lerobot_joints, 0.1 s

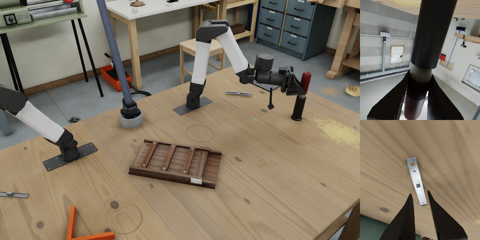R joints -68 28 86 55 81 -36, 214 -672 44, 22 -11 -97, 51 86 2, 27. L joints -40 7 142 -57 90 0, 422 602 137, 77 64 -3, -64 77 0, 35. Camera 1027 -464 782, -67 47 -58, 59 81 -2
{"right_j1.pos": -67.7, "right_j2.pos": 28.2, "right_j3.pos": 85.8, "right_j4.pos": 55.4, "right_j5.pos": 80.9, "right_j6.pos": -36.0, "right_grip.pos": 36, "left_j1.pos": -39.9, "left_j2.pos": 6.6, "left_j3.pos": 142.1, "left_j4.pos": -56.8, "left_j5.pos": 89.9, "left_j6.pos": 0.1, "left_grip.pos": 47}

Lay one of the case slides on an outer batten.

{"right_j1.pos": -67.7, "right_j2.pos": 28.2, "right_j3.pos": 85.8, "right_j4.pos": 55.4, "right_j5.pos": 80.9, "right_j6.pos": -36.0, "right_grip.pos": 36, "left_j1.pos": -39.9, "left_j2.pos": 7.0, "left_j3.pos": 142.1, "left_j4.pos": -57.2, "left_j5.pos": 89.9, "left_j6.pos": 0.1, "left_grip.pos": 40}
